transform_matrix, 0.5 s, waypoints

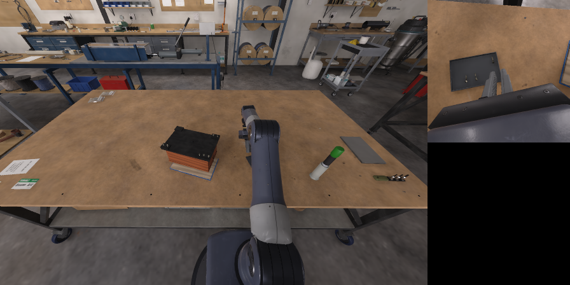R 575 -56 70, -63 -6 -78, -31 93 18, 12. Base. Head 0 45. Camera 23 153 698, 70 0 -71, 0 -100 0
matrix: -0.715 -0.311 -0.626 0.575 -0.354 0.933 -0.060 -0.056 0.603 0.179 -0.777 0.070; gripper: 0.012
base: 0.000 0.000 0.000
head: -0.001 0.792

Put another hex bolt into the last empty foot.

matrix: -0.694 -0.287 -0.660 0.558 -0.304 0.948 -0.092 -0.076 0.652 0.137 -0.746 0.038
